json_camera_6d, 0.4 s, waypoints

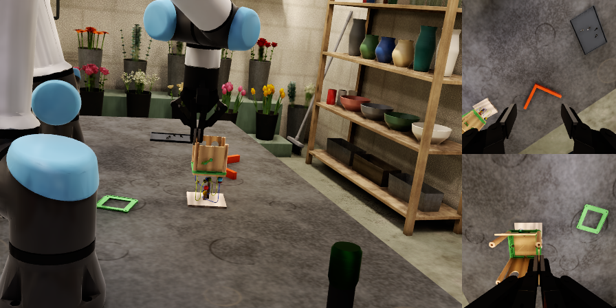R -76 -46 1215, -10 96 27, -99 -6 -13, 1. L -79 -216 1488, -10 96 27, 40 -21 89, 68. Camera 439, 10 -96 -26
{"right": {"position": [-0.076, -0.046, 1.215], "rotation": [0.107, 0.284, -0.953, -0.990, -0.062, -0.129], "gripper": 0.001}, "left": {"position": [-0.079, -0.216, 1.488], "rotation": [-0.913, -0.196, 0.358, 0.396, -0.209, 0.894], "gripper": 0.068}}

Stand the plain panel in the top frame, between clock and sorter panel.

{"right": {"position": [-0.075, -0.043, 1.215], "rotation": [0.107, 0.284, -0.953, -0.990, -0.061, -0.129], "gripper": 0.000}, "left": {"position": [-0.079, -0.216, 1.488], "rotation": [-0.913, -0.197, 0.358, 0.395, -0.208, 0.895], "gripper": 0.068}}
